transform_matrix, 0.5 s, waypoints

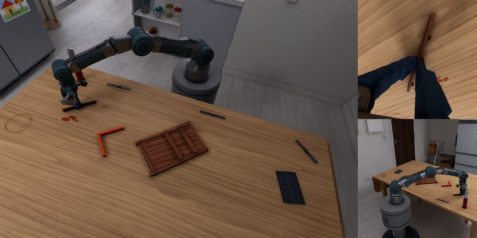R 569 -530 12, 0 -1 -100, 70 71 0, 4. Base. Camera 1112 147 887, -60 -13 -79, -31 95 9
matrix: -0.710 0.704 0.000 0.569 0.704 0.710 -0.005 -0.530 -0.004 -0.003 -1.000 0.012; gripper: 0.004
base: 0.000 0.000 0.000

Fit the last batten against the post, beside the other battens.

matrix: -0.695 0.719 0.003 0.570 0.719 0.695 0.005 -0.523 0.001 0.006 -1.000 0.061; gripper: 0.000
